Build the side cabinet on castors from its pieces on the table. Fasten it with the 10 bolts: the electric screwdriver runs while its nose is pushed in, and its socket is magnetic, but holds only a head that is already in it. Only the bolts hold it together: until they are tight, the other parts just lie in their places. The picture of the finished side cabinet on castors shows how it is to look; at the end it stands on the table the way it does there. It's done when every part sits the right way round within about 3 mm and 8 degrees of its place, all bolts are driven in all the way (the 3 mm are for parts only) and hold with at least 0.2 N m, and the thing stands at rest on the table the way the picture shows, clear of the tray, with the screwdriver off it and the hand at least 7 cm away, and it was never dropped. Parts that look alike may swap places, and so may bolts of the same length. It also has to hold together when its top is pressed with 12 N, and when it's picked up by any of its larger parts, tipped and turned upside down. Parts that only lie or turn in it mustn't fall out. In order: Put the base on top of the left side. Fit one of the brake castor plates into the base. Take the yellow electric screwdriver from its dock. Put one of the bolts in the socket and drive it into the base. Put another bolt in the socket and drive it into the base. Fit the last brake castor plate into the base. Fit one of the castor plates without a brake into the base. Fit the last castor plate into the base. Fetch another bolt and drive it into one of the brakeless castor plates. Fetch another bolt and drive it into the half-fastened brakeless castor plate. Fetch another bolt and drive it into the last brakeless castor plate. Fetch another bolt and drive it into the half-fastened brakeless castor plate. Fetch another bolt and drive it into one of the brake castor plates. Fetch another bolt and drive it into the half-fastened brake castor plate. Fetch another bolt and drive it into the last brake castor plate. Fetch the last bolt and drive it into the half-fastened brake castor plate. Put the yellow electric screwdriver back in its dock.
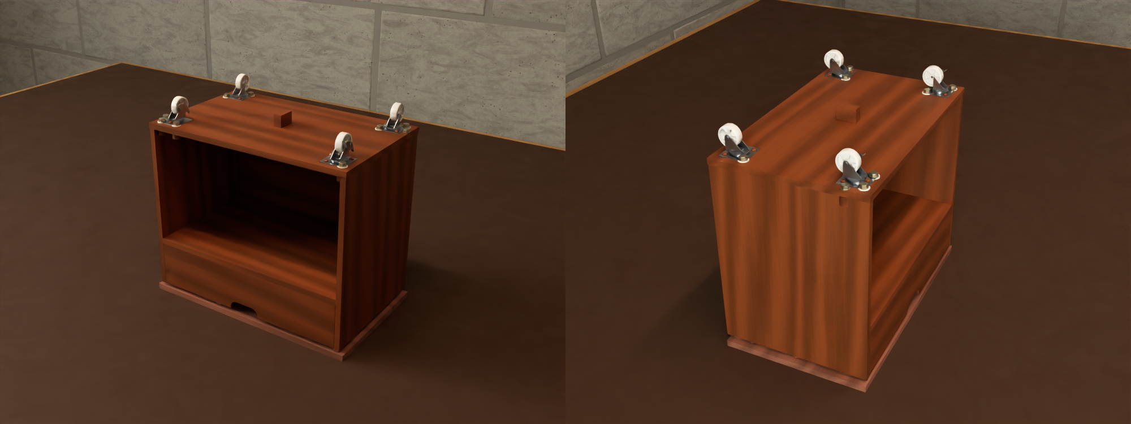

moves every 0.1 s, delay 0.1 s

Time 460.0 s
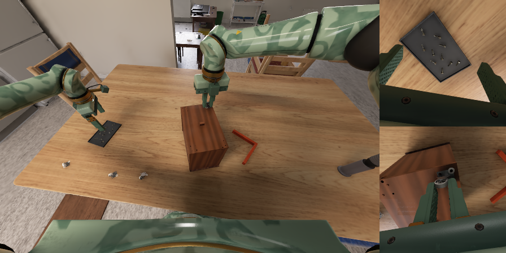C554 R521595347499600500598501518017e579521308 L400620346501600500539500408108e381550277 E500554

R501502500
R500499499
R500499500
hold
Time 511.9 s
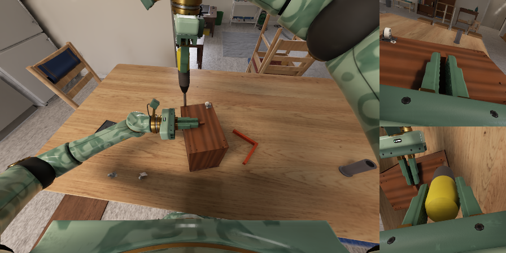C554 R497555347490599498486501599037e561517309 L511593324600501507507500400010e400588274 E500554

hold
R500502500
hold
R500503500
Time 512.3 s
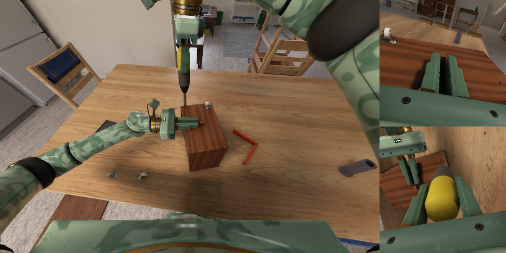C554 R497555348490599497486501599037e561517309 L511593324600501507507500400010e400588274 E500554

hold
hold
hold
hold
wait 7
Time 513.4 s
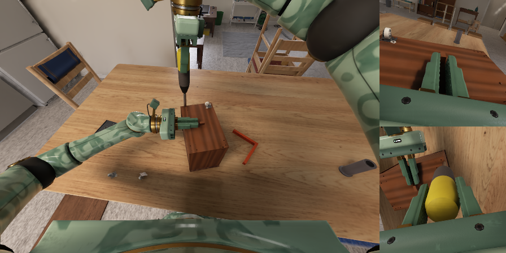C554 R497555348490599497487501599037e561517309 L511593324600501507507500400010e400588274 E500554

hold
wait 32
R500501500
R500498501
R501495500
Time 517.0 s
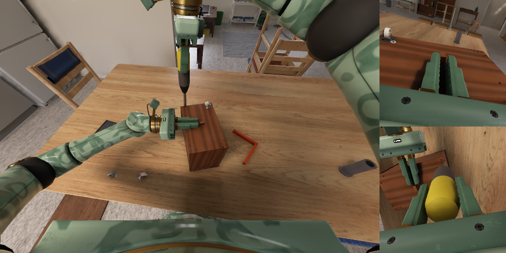C554 R497555348490599497487501599037e561517309 L511593324600501507507500400010e400588274 E500554

R501492500
R501486499
R500476499
R500473496
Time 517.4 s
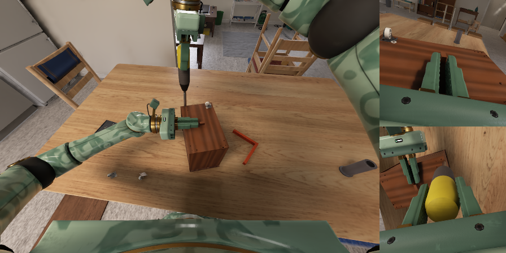C554 R497551348490600497487502599037e559514307 L511593324600501507507500400010e400588274 E500554

R505476489
R511483482 L499499499
R517491475 L495496499
R518496472 L489492498
